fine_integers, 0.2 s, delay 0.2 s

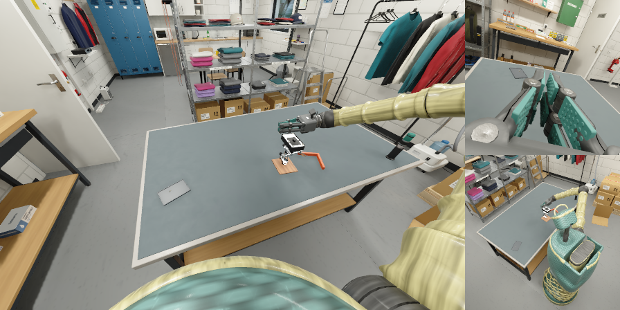R 732 -364 293, 9 98 -15, 100 -9 0, 6. Base. Head -10 42. Camera 133 -16 699, 73 -13 -67, -17 -99 0
73210,-36433,29323,-13910,-12660,-11987,643,0,0,0,-1713,7349

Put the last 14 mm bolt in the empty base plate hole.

75658,-44908,26472,-15603,-9566,-15419,528,5,0,-2,-1733,7346
